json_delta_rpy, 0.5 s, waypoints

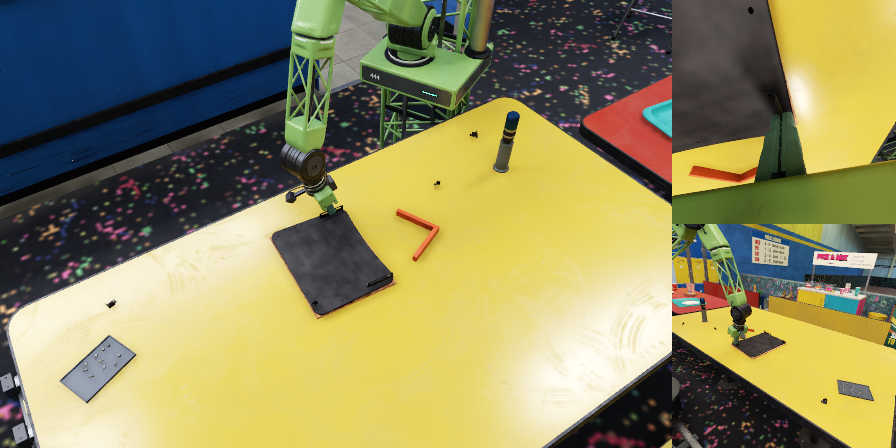R 730 109 780, -26 16 -95, -51 -86 -1, 0. Base. Camera 1671 758 1971, -56 -38 -73, -53 84 -3

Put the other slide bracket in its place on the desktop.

{"arm": {"position": {"x": -0.3, "y": -0.2, "z": -1.0}, "grip": 0.15}, "base": {"forward": -0.1, "left": 0.0, "turn_left": 0.0}}
